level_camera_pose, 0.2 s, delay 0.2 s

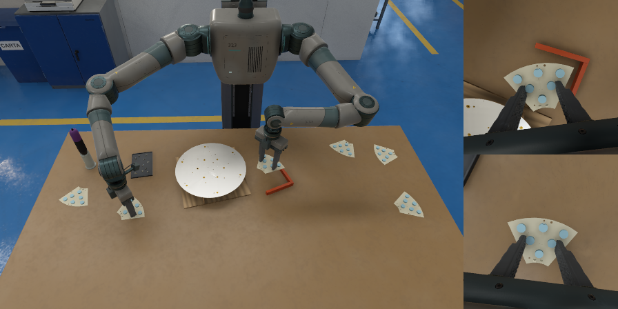R -423 1096 701, 0 100 0, 61 0 -79, 57. L 153 1019 881, -1 100 0, 75 1 -66, 57. Base. Camera 1109, 0 74 67, 100 0 0
R394774425500600500561500421057 L538755470499600500575501434057 B500500500

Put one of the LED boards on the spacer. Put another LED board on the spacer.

R394774425500600500561500421053 L512751479499600500572501430053
